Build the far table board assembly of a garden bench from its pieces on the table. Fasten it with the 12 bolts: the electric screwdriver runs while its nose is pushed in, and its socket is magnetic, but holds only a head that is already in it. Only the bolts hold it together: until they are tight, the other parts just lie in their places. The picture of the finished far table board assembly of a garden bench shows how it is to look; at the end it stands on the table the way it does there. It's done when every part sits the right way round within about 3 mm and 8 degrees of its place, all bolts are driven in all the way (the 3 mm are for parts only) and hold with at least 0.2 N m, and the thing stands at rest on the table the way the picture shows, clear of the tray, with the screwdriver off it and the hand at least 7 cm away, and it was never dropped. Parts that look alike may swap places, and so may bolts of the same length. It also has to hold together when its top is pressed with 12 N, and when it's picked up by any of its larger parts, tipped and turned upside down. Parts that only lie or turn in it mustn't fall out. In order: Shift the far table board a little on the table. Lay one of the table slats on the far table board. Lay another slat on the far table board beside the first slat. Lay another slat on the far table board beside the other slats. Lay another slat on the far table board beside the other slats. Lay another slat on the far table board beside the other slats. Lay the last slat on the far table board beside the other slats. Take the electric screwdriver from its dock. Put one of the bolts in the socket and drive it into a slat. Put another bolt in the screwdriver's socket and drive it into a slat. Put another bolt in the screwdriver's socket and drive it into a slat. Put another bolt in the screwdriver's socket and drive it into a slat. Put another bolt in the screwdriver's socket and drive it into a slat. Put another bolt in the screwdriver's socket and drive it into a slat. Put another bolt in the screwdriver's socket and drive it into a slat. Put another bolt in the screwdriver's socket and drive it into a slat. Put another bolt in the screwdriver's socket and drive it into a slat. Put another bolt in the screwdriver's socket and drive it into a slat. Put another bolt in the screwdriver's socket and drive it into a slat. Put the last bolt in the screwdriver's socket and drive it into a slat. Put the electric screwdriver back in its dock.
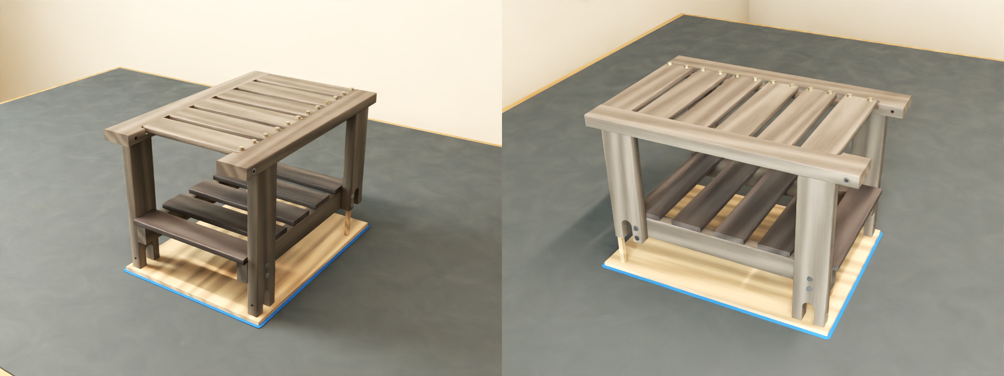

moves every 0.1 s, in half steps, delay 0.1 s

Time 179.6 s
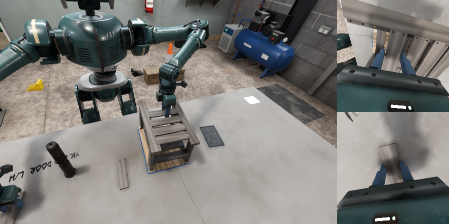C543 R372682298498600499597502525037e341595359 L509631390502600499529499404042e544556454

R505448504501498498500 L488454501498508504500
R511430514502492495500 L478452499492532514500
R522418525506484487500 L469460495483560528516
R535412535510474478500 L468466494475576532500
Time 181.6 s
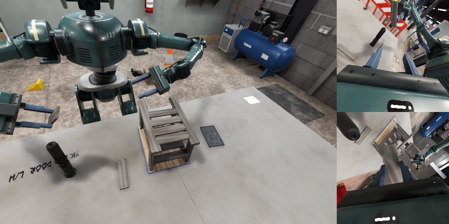C543 R420600343580549534489455589037e318583371 L477598386412524459453458577058e551584478

R572494574483486451500e504528500 L463478490432506505500e496540481
R571502576480490452500 L473486492457502503500
R572506574480492452500 L487496494482500501500
R573506572481494454500
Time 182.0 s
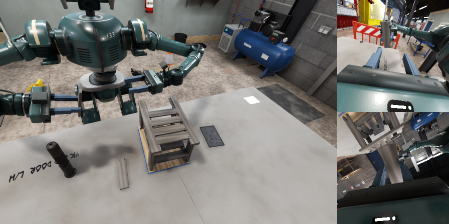C543 R436598359590522538467477591037e319589371 L470594383409501459459498591058e550592474

R574508566484498462500 L498502499
R564506553489500475500 L498500499
R553502539495500487500
R533502519
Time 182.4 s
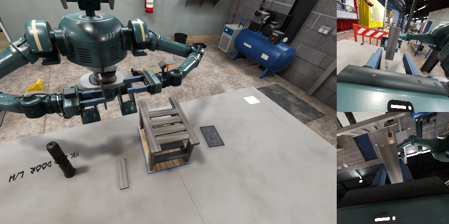C543 R452599374592501539461498592037e328602368 L469594383409500459459500591058e550593473

R515502507
hold
R502500501
hold
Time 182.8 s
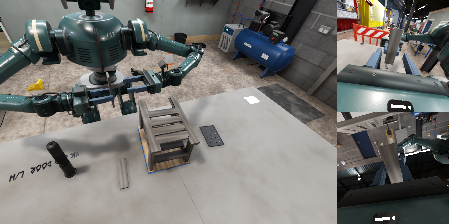C543 R456599376592499539461500592037e332604366 L469594383409500459459500591058e550593473

hold
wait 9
L500500500500500500494
L491500496
L478500490500502500500
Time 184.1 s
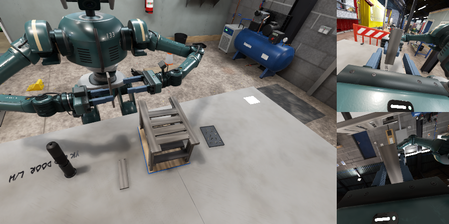C543 R456599376592499539461500592037e332604366 L469594383409500459459500591056e550593473

L459500484499502502500
L448500479499502502500
L452500481501502503500
L464500482
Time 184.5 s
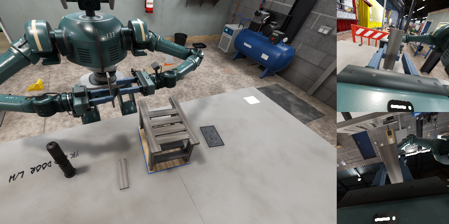C543 R456599376592500539461500592037e332604366 L461594380408499460460500592052e549595466

L481500489
L493500497
L497500501
L497500501
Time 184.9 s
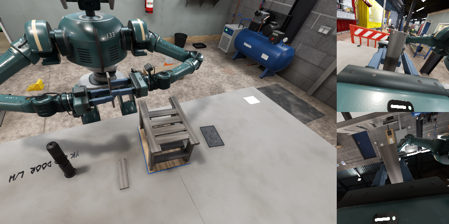C543 R456599376592499539461500592037e332604366 L456594377408499460460499592052e548596461

L498500499
hold
L500500500500500500479
L500500500
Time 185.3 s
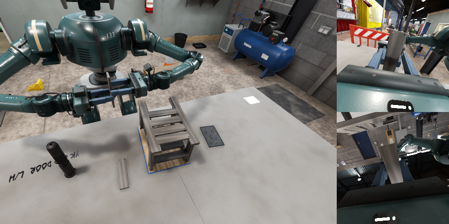C543 R456599376592499539461500592037e332604366 L456594377408499460460499592052e548596460

hold
hold
hold
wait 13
R500500500500500500521
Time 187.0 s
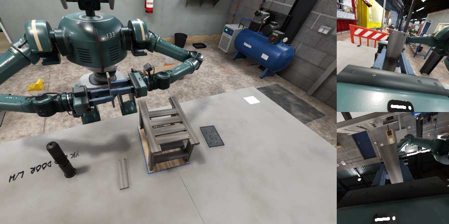C543 R456599376592499539461500592037e332604366 L456594377408499460460499592037e548596460

hold
hold
hold
hold
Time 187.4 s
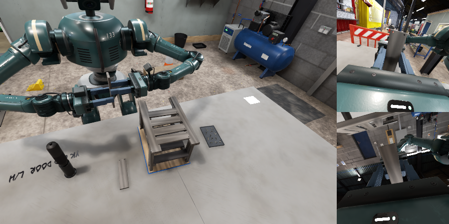C543 R456599376592499539461500592058e332604366 L456594377408499460460499592037e548596460

R493500497 L507500503
R480498491 L518500508
R470510478492500503500 L530506516516500498500
R467530461483498508500 L541516521543498497500
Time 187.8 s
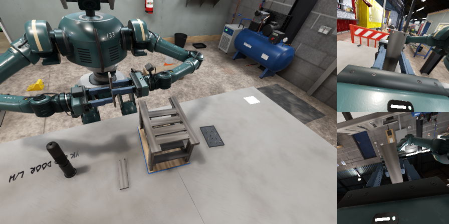C543 R454599375592499539461500592058e330604367 L458594378408499460460499592037e548596462

R481554450462496516500e497472492 L545524522566496494500
R506576443438492527500 L542528519579490494500
R523588443425484535500 L538528517584484494500
R532590444424478538500 L540528518587478493500e502434516
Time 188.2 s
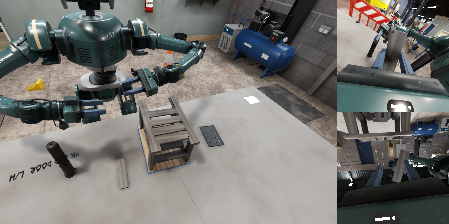C543 R451610365589522539456521588058e330598365 L467598383410520461456461581037e551584470

R533588445423472540500 L540528518585472492500
R534586447427466542500 L538528517583466491500
R532586448432460544500 L538528517579460489500
R528582447438454545500 L538526517576456488500e492450503
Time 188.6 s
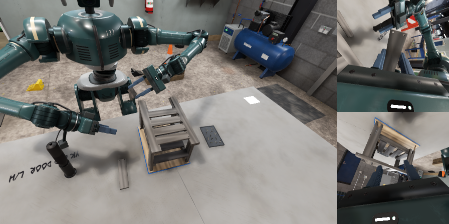C543 R459630354568567530430547554058e349589355 L475603388420549465441426532037e551571473

R526580446444450547500 L538526519573450489500
R527578444449446550500e641478499 L540524518570444485500
R527576449458446549500 L542524519565442483500
R523580453465450548500 L541526521560438483500
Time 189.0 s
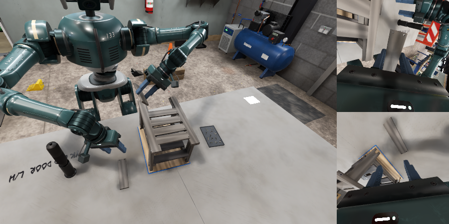C543 R465648342530595514404529503058e377585352 L483608392438574472435432466037e549561473

R519574467478464534500 L540524522555434481500e490466487
R514562482490482517500 L540524522552430477500e492476483
R507544494 L539522522546428475500e491480481
R503524499 L539522522541426472500e493486477
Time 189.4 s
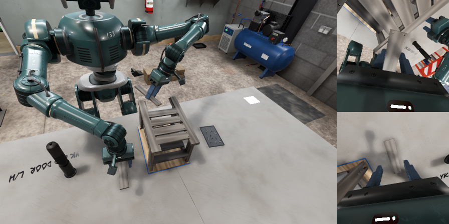C543 R469663334502600501403502474058e400588359 L492612396462591482458466416037e547554470

R500508500 L539522520535424472500
R499504502 L540526522529422469500e493488473
R499504502 L536530518521434472500
L527536512511458481500
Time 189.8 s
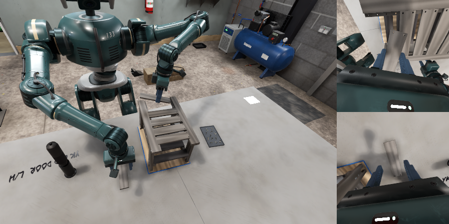C543 R469666334502600501403502474058e401590360 L500618399491599494510495401037e545551465

L518532508505478489500
L507520503
L500508500
L498504499
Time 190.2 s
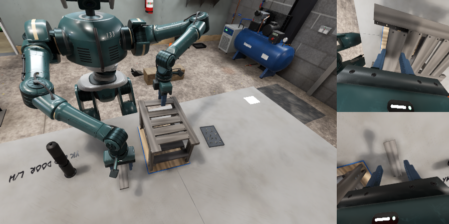C543 R469667334502600501403502474058e401590360 L504624400501600499530499405037e545551462

L498502499
hold
hold
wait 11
L500500500500500500509
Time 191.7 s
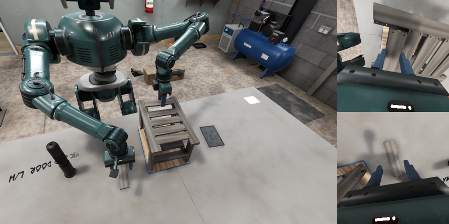C543 R469667334502600501403502474058e401590360 L504625400501600499530499405037e545551462

L505506504502500495500
L509512509504500491500e501508492
L510516511503500488500
L509520509503498488500e502512490
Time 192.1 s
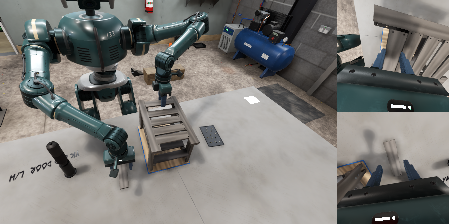C543 R469667334502600501403502474058e401590360 L505626401504600500530499404038e545551461

L505516504
L502512501502500496500
L498506499
L497502497
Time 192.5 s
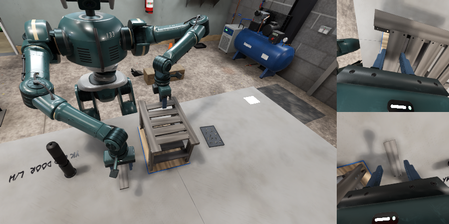C543 R469667334502600501403502474058e401590360 L506630402510599502530499405038e545553459

L496502494499500502500
L496504494
L497504497498500505500
L498506495496500509509
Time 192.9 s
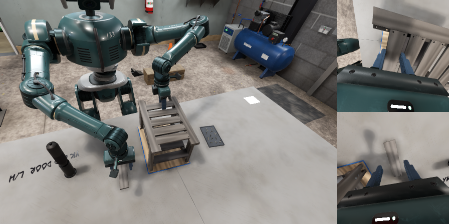C543 R469667334502600501403502474058e401590360 L505631401510600502530499405038e545553458

L499506497497500512500
L499504497498500510500
L500502500498500505500
L500502500499500502514
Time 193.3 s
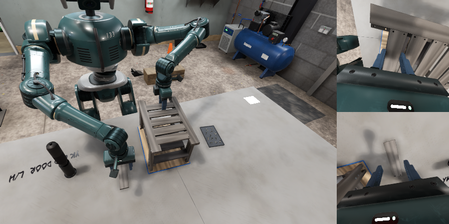C543 R469667334502600501403502474058e401590360 L505632401503600500530499405038e546556461

L500502500500500500504
hold
L500500500500500500497
L500500500500500500497
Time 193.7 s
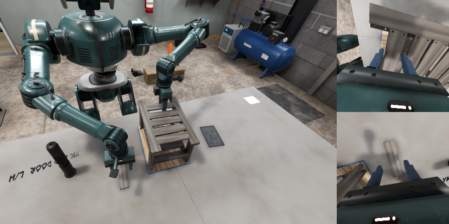C543 R469667334502600501403502474058e401590360 L505632401502600499530499405044e546556461

hold
hold
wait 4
L500500500500500500504
hold
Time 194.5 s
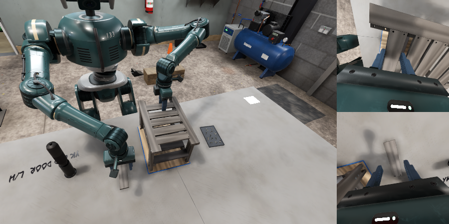C543 R469667334502600501403502474058e401590360 L505632401502600499530499405041e546556461

hold
L500500500500500500497
hold
hold
